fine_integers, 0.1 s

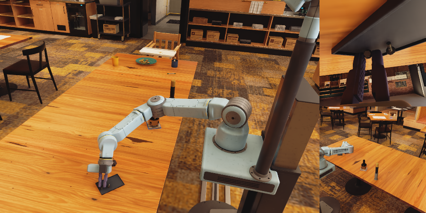R 607 288 20, -9 56 -82, -99 -17 0, 10. Base. Camera 219 992 881, 17 -85 -49, -97 -22 4
60732,28833,1981,-20451,17251,6405,1042,0,0,0

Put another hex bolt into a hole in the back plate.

60738,28827,2083,-20468,17289,6427,48,0,0,1
